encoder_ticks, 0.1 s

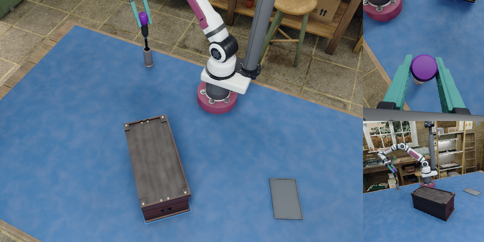R joints 108 41 69 -37 136 -29, -53 -353 243, 41 48 -78, 76 -65 1, 35. Camera 835 221 1068, -51 -24 -82, -42 91 0
3279,2514,2828,1632,3590,1713,35

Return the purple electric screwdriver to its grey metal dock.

3279,2528,2857,1681,3513,1754,25
